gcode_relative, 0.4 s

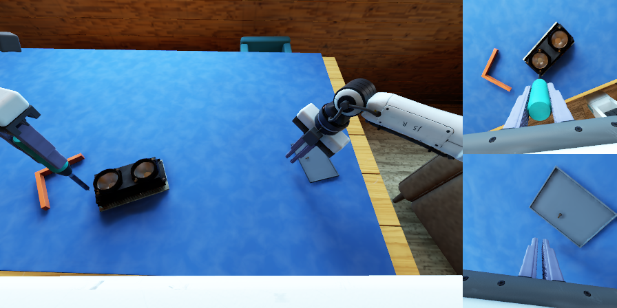R 509 -183 48, 9 25 -96, -73 -65 -23, 9. L 382 360 234, 0 -1 -100, -31 -95 1, 33. Base. Head 0 56. Camera 141 0 605, 56 0 -83, 0 -100 0

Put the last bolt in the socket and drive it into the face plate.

T1 G91 G1 X16.3 Y-39.9 Z-7.9 A-11.5 B5.0 C-24.6 S9.7
T2 G91 G1 X-1.9 Y7.6 Z-25.9 A0.2 B0.0 C0.7 S0.4
